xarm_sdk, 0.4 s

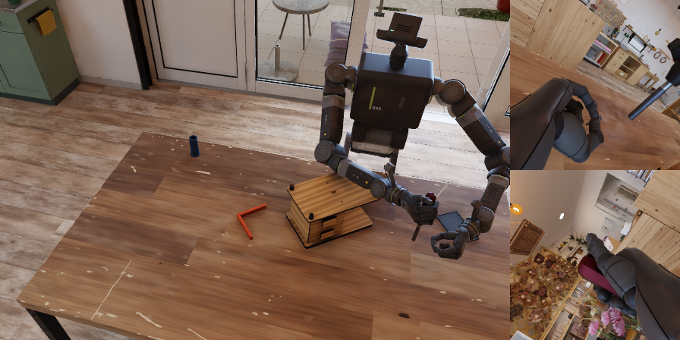R 616 193 1123, 6 96 28, 99 -9 11, 0, tips 66 97 77, 21 33 81, 5 28 67, -11 26 61, -27 36 71. L 608 202 916, 20 -94 -26, -98 -19 -8, 0, tips 18 -41 106, 21 -54 107, 7 -45 62, -10 -43 56, -22 -42 51. Base. Camera 1574 -128 2065, -70 -20 -69, -27 96 -1
right.set_servo_cartesian([616.5, 193.1, 1122.9, 21.5, -72.4, -116.0])
right.set_gripper_position(0)
right.move_thumb(66.3, 96.5, 76.8)
right.move_index(20.7, 33.2, 80.8)
right.move_middle(5.0, 27.7, 66.6)
right.move_ring(-11.1, 26.3, 61.4)
right.move_little(-26.9, 36.2, 70.9)
left.set_servo_cartesian([607.9, 202.0, 915.5, -162.4, -73.9, -96.2])
left.set_gripper_position(0)
left.move_thumb(17.9, -41.4, 105.5)
left.move_index(21.2, -53.6, 107.0)
left.move_middle(6.5, -45.4, 62.5)
left.move_ring(-10.1, -43.0, 55.7)
left.move_little(-22.0, -41.7, 50.6)
base.move(0.0, 0.0, 0.0)

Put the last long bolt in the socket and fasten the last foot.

right.set_servo_cartesian([616.2, 193.1, 1123.5, 22.0, -72.6, -116.5])
right.move_thumb(64.4, 95.2, 80.3)
right.move_index(21.0, 33.0, 75.4)
right.move_middle(5.1, 28.7, 59.8)
right.move_ring(-11.1, 28.2, 56.3)
right.move_little(-26.9, 36.6, 67.3)
left.set_servo_cartesian([651.2, 179.1, 919.8, -74.0, -87.4, -178.1])
left.move_thumb(18.6, -48.2, 101.9)
left.move_index(21.0, -46.8, 102.1)
left.move_ring(-10.5, -42.8, 56.4)
left.move_little(-21.7, -41.7, 50.5)
base.move(-0.2, -0.1, 0.0)
